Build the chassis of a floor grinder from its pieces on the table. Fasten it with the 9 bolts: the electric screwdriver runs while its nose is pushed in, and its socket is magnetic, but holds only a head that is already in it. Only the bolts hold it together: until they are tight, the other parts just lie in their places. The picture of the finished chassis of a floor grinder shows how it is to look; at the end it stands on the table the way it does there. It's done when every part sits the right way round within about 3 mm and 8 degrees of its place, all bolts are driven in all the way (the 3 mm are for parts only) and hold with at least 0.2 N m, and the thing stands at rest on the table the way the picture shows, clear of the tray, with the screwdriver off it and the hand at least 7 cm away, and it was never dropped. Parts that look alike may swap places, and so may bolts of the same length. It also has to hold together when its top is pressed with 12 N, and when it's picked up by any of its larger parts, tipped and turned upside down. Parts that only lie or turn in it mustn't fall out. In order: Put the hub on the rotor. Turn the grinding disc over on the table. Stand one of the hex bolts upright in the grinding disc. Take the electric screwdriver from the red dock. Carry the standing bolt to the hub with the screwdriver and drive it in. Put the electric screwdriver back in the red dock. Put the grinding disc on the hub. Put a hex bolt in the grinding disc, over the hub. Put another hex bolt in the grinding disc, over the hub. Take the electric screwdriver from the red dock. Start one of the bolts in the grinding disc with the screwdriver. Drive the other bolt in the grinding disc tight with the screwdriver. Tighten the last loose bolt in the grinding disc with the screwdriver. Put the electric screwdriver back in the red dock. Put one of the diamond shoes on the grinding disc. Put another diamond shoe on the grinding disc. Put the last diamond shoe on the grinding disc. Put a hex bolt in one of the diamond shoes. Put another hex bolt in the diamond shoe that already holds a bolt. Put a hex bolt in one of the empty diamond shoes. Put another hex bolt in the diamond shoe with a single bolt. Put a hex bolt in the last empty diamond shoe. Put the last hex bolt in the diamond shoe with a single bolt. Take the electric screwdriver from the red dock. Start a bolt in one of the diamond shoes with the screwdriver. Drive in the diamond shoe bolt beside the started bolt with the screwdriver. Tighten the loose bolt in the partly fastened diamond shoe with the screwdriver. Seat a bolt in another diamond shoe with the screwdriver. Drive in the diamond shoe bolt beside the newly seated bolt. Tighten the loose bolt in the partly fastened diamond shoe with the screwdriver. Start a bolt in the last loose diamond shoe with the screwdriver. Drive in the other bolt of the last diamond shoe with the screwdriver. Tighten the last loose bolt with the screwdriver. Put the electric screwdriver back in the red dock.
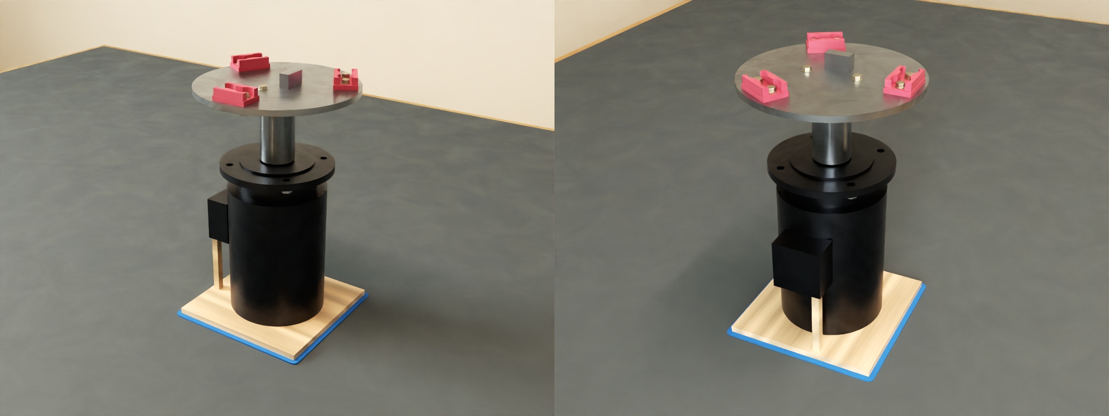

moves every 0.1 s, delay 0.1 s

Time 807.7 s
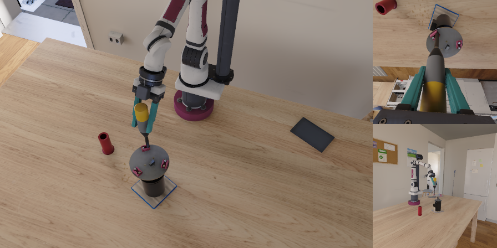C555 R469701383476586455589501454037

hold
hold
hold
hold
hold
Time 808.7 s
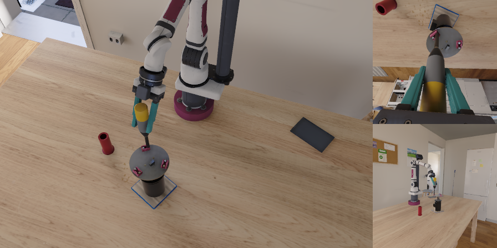C555 R469701383476586455589501454037

hold
hold
hold
hold
hold
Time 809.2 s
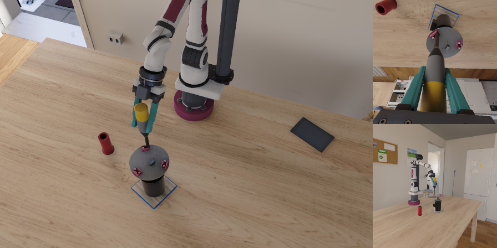C555 R469701383476586455589501454037

hold
hold
hold
hold
hold
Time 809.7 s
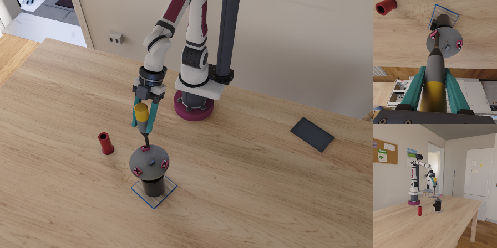C555 R469701383476586455589501454037

hold
hold
hold
hold
hold
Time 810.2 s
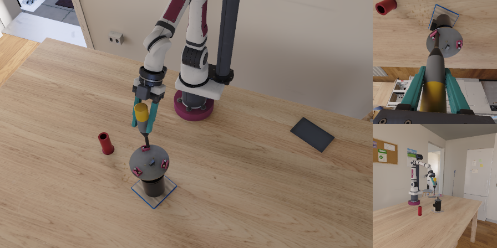C555 R469701383476586455589501454037

hold
hold
hold
hold
R500503500
